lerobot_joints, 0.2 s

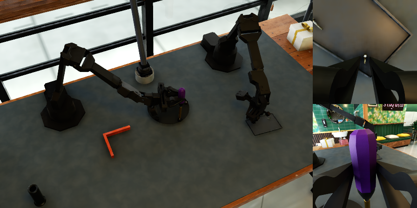R joints 55 19 111 153 36 20, 349 34 175, 33 93 -13, 94 -34 0, 30. L joints 15 29 89 0 62 -139, 508 349 17, 0 0 -100, 43 -90 0, 15. Camera 1222 -504 1310, -59 28 -76, 43 90 0
{"right_j1.pos": 54.9, "right_j2.pos": 18.8, "right_j3.pos": 111.1, "right_j4.pos": 152.9, "right_j5.pos": 35.5, "right_j6.pos": 20.4, "right_grip.pos": 45, "left_j1.pos": 15.2, "left_j2.pos": 29.3, "left_j3.pos": 88.5, "left_j4.pos": -0.1, "left_j5.pos": 62.1, "left_j6.pos": -139.2, "left_grip.pos": 22}

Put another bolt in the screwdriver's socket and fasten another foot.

{"right_j1.pos": 54.9, "right_j2.pos": 18.9, "right_j3.pos": 111.3, "right_j4.pos": 153.3, "right_j5.pos": 35.8, "right_j6.pos": 20.1, "right_grip.pos": 30, "left_j1.pos": 15.2, "left_j2.pos": 29.5, "left_j3.pos": 88.6, "left_j4.pos": -0.1, "left_j5.pos": 61.8, "left_j6.pos": -139.2, "left_grip.pos": 3}
